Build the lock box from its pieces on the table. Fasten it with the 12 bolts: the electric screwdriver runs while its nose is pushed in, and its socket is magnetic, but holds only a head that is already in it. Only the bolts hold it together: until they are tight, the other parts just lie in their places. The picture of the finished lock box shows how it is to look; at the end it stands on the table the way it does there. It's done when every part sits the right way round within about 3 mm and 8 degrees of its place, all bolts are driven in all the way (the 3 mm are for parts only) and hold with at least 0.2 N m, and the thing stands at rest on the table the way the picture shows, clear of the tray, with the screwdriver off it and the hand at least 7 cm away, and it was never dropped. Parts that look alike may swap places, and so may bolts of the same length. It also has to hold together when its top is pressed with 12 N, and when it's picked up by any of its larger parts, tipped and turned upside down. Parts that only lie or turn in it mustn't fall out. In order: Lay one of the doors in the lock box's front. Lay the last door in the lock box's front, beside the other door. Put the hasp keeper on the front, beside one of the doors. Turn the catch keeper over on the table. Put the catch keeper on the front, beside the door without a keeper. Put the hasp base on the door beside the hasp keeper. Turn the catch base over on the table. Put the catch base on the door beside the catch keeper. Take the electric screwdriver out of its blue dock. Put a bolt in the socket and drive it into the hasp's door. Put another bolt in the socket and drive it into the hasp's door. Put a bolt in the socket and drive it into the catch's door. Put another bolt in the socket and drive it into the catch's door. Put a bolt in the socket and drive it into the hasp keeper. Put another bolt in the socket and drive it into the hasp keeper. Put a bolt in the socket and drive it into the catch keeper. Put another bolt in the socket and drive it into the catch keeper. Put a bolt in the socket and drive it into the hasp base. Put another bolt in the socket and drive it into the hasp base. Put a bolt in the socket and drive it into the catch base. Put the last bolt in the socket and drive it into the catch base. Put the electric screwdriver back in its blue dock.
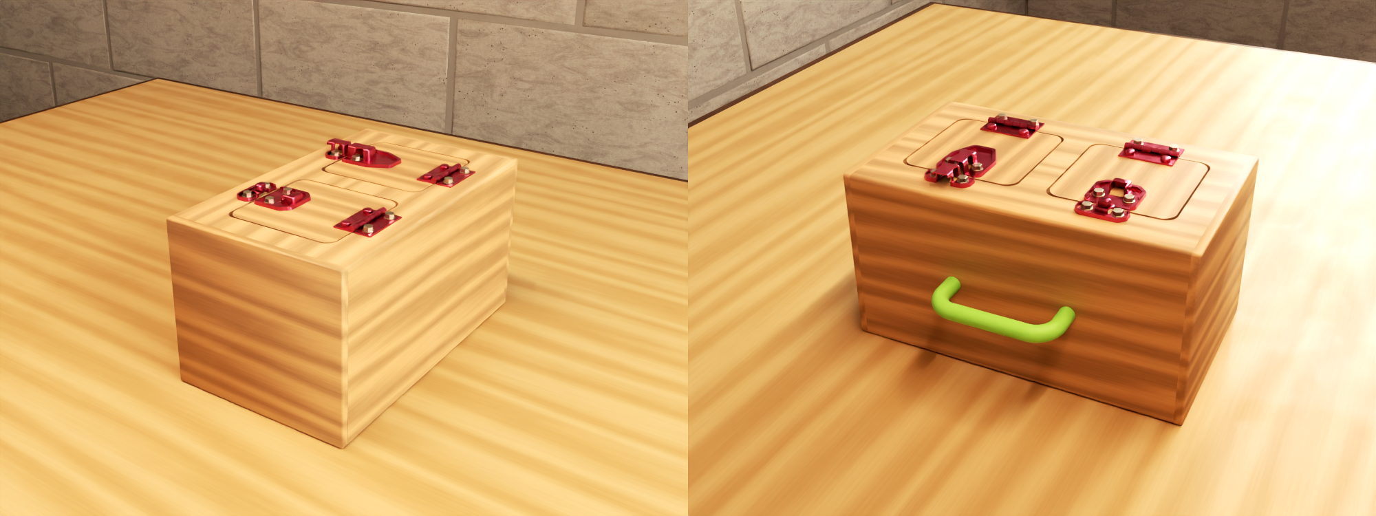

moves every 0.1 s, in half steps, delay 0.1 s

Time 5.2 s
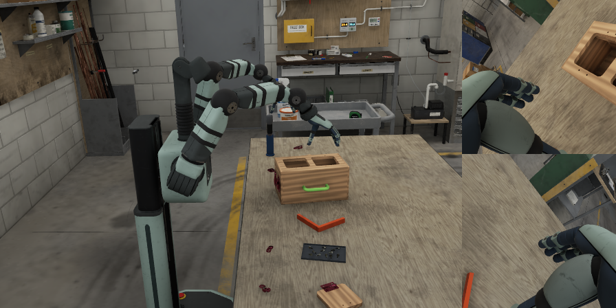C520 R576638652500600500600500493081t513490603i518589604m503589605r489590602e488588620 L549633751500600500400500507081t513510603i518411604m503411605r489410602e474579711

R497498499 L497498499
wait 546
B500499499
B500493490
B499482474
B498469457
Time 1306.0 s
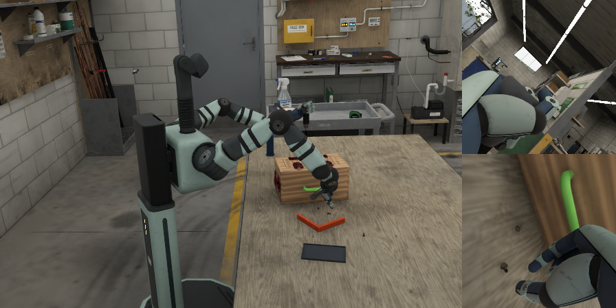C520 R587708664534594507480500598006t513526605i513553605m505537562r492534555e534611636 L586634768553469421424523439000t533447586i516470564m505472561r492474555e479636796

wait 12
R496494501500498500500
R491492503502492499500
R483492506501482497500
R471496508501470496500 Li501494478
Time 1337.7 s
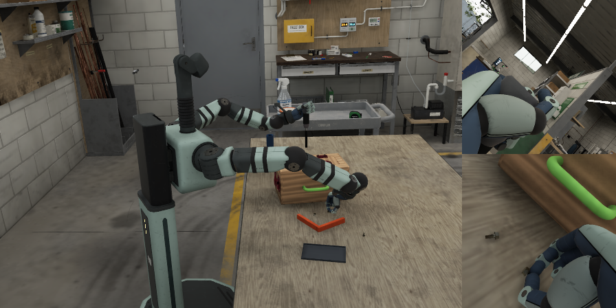C520 R587718667472596493472499596000t515530590i516541591m506538553r492536547e547645634 L586634768553469421424523439000t533446586i517470564m505472561r492474555e479636796

hold
hold
hold
Li500493478
hold
hold
hold
Lt496490494
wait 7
Rt500506498
hold
hold
hold
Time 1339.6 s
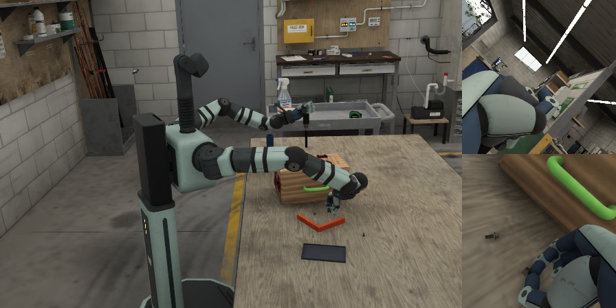C520 R587718667472596493472499596000t515530590i516541591m506538553r492536547e547645634 L586634768553469421424523439000t533446586i517470564m505472561r492474555e479636796

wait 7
Li501494478
hold
hold
hold
hold
hold
hold
Rt500505499
hold
hold
hold
hold
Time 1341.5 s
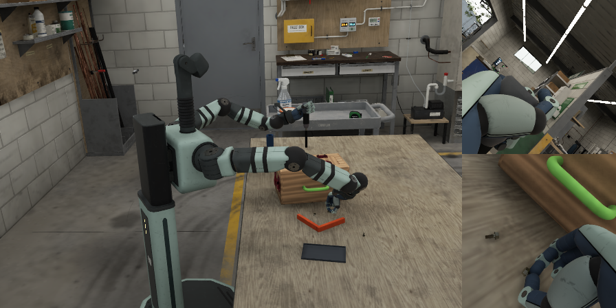C520 R587718667472596493472499596000t515529590i516541591m506538553r492536547e547645634 L586634768553469421424523439000t533446586i517470564m505472561r492474555e479636796

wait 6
Li500493478
hold
hold
hold
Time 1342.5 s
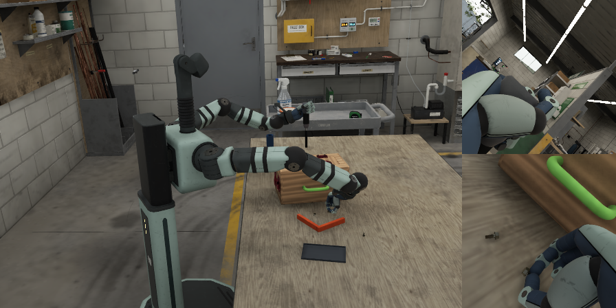C520 R587718667472596493472499596000t515529590i516541591m506538553r492536547e547645634 L586634768553469421424523439000t533447586i516470564m505472561r492474555e479636796

hold
hold
Rt501505499
hold
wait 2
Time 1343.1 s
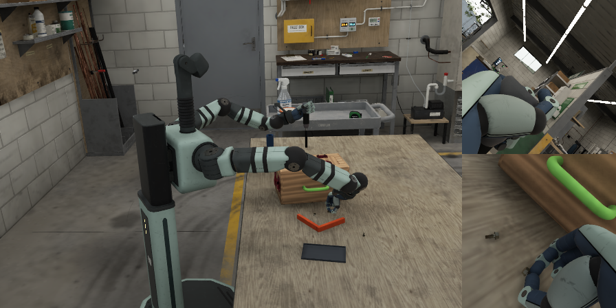C520 R587718667472596493472499596000t515530590i516541591m506538553r492536547e547645634 L586634768553469421424523439000t533447586i516470564m505472561r492474555e479636796

Lm500490485
hold
hold
hold
hold
hold
hold
hold
hold
hold
hold
Li501494478m501490484
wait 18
Li500493478
hold
hold
hold
hold
hold
hold
hold
hold
hold
hold
hold
hold
hold
hold
hold
R496496501 L496496499
R496494501 L496492499
R496488501499502498500 L495484497
R498480501499504498500 L495478491500502500500
R501468502500510500500 L494472477500504500500
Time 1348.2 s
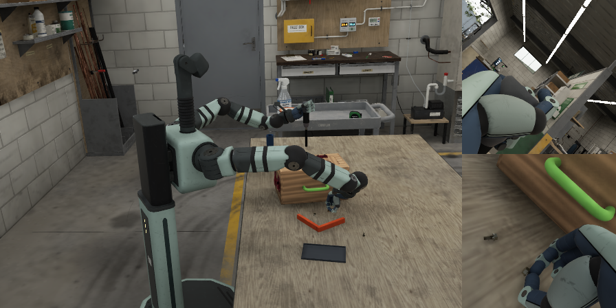C520 R587716668472596493473500596000t515530590i516541591m506538553r492536547e546643634 L586631767553469421424523440000t533447586i516470564m505472561r492474555e479635796

R504456501500518500500 L493468460502506499500
R509446501500526500500 L492464444502508499500i501494478
R515436499500530500500 L492466431501510502500
R518430498500534500500 L490466425501512502500
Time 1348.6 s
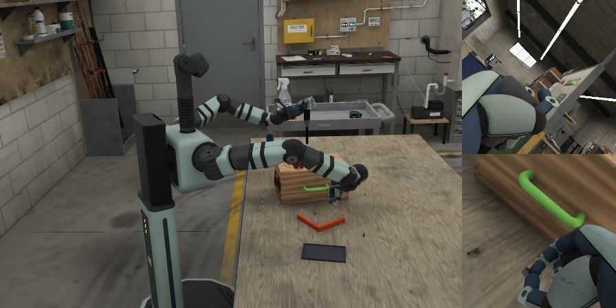C520 R590705668471596498490500600000t515530590i516541591m506538553r492536547e544635631 L585625756548469418420523444000t533446586i517470564m505472561r492474555e479629793

R518428498499536503500 L489468423500512500500
R519430500499534504500 L488468422502512499500
R519436500501530510500 L488470422502512499500
R516442499503528516500 L489470423500512500500
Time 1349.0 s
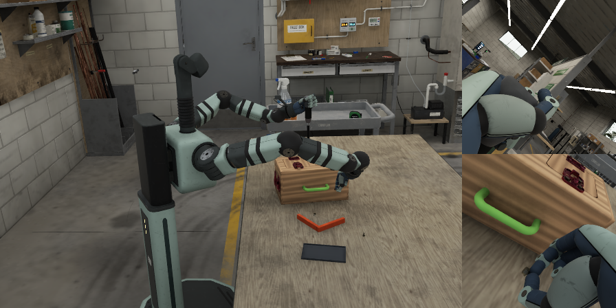C520 R594692668469595504512500599000t515530590i516541591m506538553r492536547e541629628 L583619741542469415416523451000t533446586i517470564m505472561r492474555e481626790

R516448499504526524500 L488470422501512502500
R516454499507524527500 L488470422501512502500
R514456497508524531500 L488470420502512499500
R511456496511522532500 L488470422502512499500
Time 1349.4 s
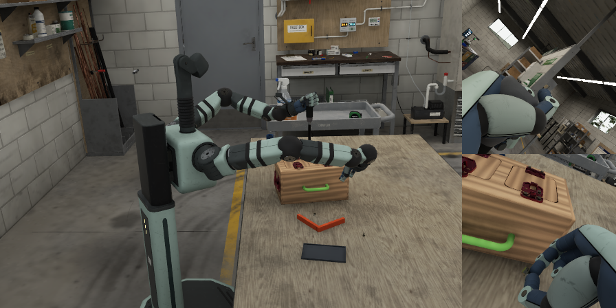C520 R598682668454587515531500595000t515530590i516541591m506538553r492536547e542632626 L581614724534469411412522458000t533446586i517470564m505472561r492474555e483621784

R511456496513522532500 L487468424500512500500
R508458497515522531500 L487468424500512500500
R505462503516522530500 L488468422502512499500
R498468507516522530500 L488470422502512499500
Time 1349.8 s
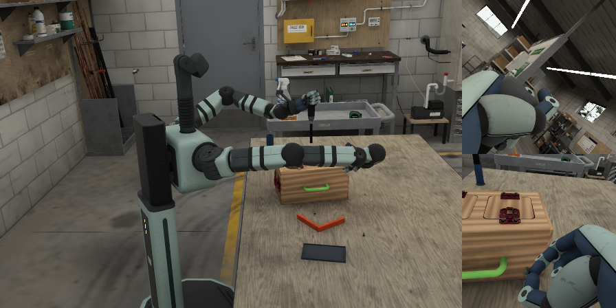C520 R601672667439572532547500589000t515530590i516541591m506538553r492536547e544639627 L579608707526469408409523466000t533446586i517470564m505472561r492474555e486618776

R489476512518522530500 L487470424500512500500
R480484517520522529500 L483468425500512500500
R470492525520522527500 L483468424502510499500
R463498529520522527500 L485468423502512499500i500493478
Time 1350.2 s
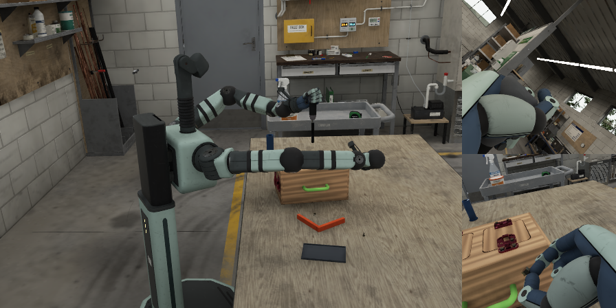C520 R599668671432552552560500580000t515530590i516541591m506538553r492536547e542641622 L577602690517469407406523475000t533446586i517470564m505472561r492474555e488616767

R462500525522522527500 L487470424501512502500
R463502521523522524500 L489472430500510500500
R459502516525522523500i502491492 L489476436500508500500
R454502513527522523500 L490480451500508500500
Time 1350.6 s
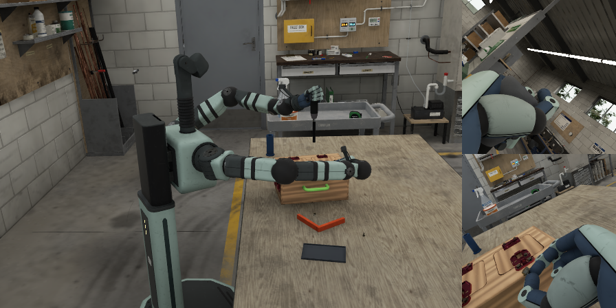C520 R591668677435526571574500568000t515530590i516541591m506538553r492536547e533647604 L575595672509469405404523483000t533446586i516470564m505472561r492474555e491615755

R451502512527524523500 L492484465m500490484
R451502510528524520500 L494490481502502499500
R448504509530522520500
R450504508527520518500t500505498
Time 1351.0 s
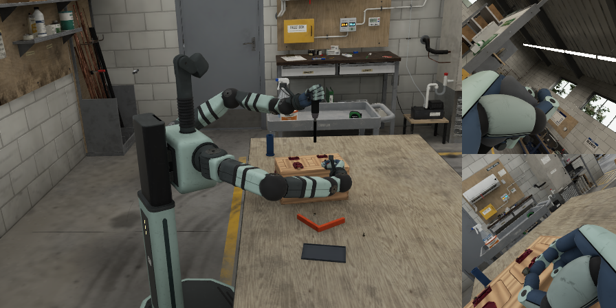C520 R582668679446500584584500554000t515530590i516540591m506538553r492536547e522655593 L574594667507469405404523486000t533446586i516470564m504472561r492474555e492615751

R456504508524518515500 L497498503500500500500
R464502506520514510500
R476502504515510508500
R484500503510506505500
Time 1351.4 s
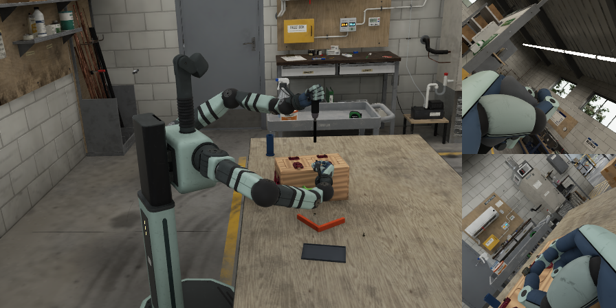C520 R575668680455484588589500545000t515530590i517540591m506538553r492536547e518656590 L574594667507469405404523486000t533446586i516470564m504472561r492474555e492615751

Lm501490484
hold
hold
hold
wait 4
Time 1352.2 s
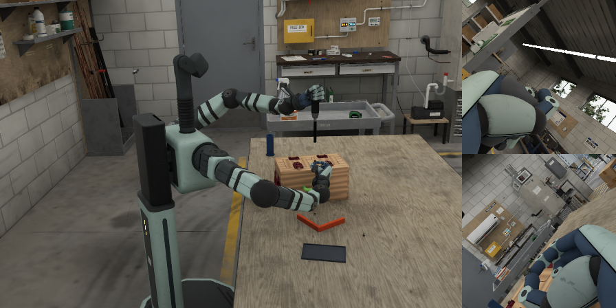C520 R574668681457481588590500544000t515530590i517540591m506538553r492536547e517657589 L574594667507469405404523486000t533446586i517470564m505472561r492474555e492615751

hold
hold
Li501494478
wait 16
R496498501499502498500 L496502501
R496498499499506498500 L498510501502498499500i500493478
R496496499499508498500 L499524503500496500500
R496496499499510498500 L499538503500492500500
R496498501499510496500 L499548503502490499500
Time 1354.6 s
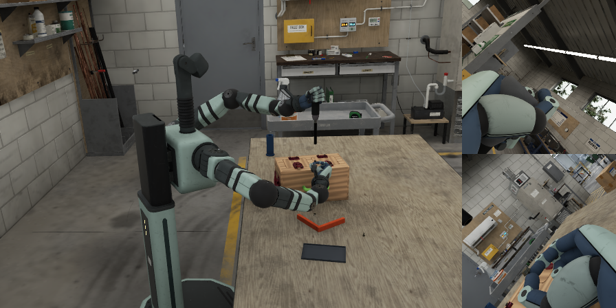C520 R574668680461482590592499540000t515530590i517540591m506538553r492536547e516656588 L575598667509469405404523484000t533446586i516470564m505472561r492474555e493617751

R496498501499508496500 L499554503502490499500
R497498499499506498500 L499548503500492500500
L499538503
R496498501 L499522503500498500500
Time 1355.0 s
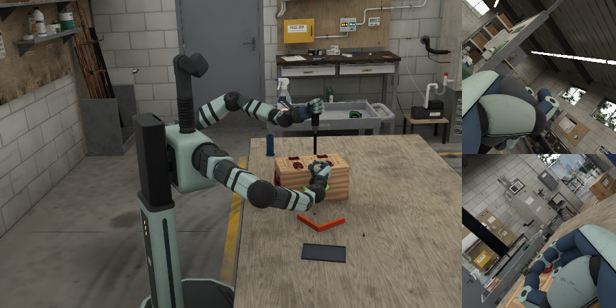C520 R574668680465483592594498535000t515530590i517540591m506538553r492536547e514656587 L575608668515469406405523478000t533446586i516470564m505472561r492474555e494619752

L498512501
hold
R496496501
hold
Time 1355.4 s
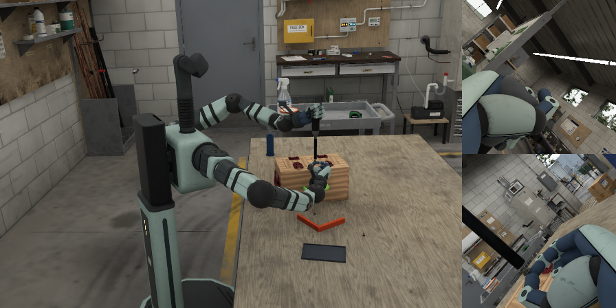C520 R574668680466483592594498535000t515530590i517540591m506538553r492536547e514656587 L576611668516469406405523477000t533446586i516470564m505472561r492474555e495621751

hold
L496498501
hold
hold
Rt499505499
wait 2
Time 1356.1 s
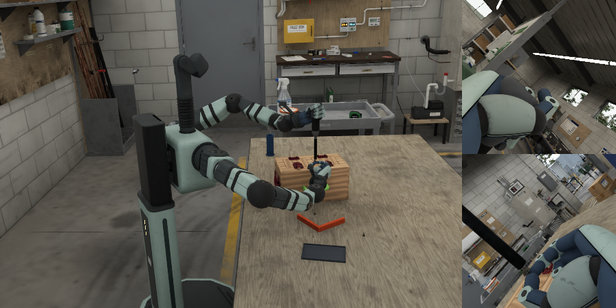C520 R574668680466483592594498534000t515530590i517540591m506538553r492536547e514656587 L576612668516469406405523477000t533446586i516470564m505472561r492474555e495621751

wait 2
Lm500490483
R498498501502500499500
R498496501511500496500 Li501494478r500489487
R498496501521498495500
R499496503525498494500
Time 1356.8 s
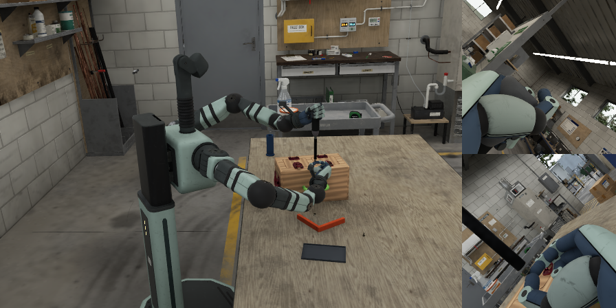C520 R574668680465480592594496534000t515530590i517540591m506538553r492536547e515657588 L576611668516469406405523477000t533446586i516470564m504472561r492474555e495621751

R499496503523500494500
R496494501516500497500
R496494501
R496494501 Lm501490484
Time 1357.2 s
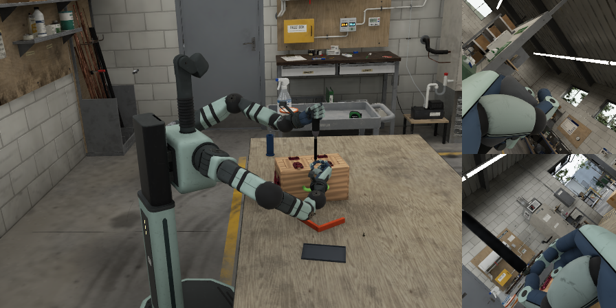C520 R575667680464468587593487534000t515530590i517540591m506538553r492536547e521660592 L576612668516469406405523477000t533446586i517470564m504472561r492474555e495621751

R496494501 Lr501489487
R497496503
R497496505
R497496505t501505498
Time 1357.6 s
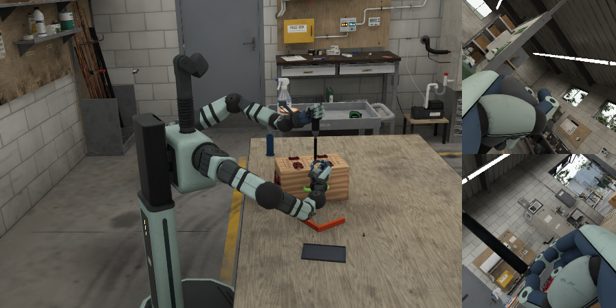C520 R575666680464467587593487534000t514530590i516540591m506538553r492536547e521660593 L576611668516469406405523477000t533446586i517470564m505472561r492474555e495621751

hold
R497496503497500499500
R497496503496500499500
R497496503492500501500
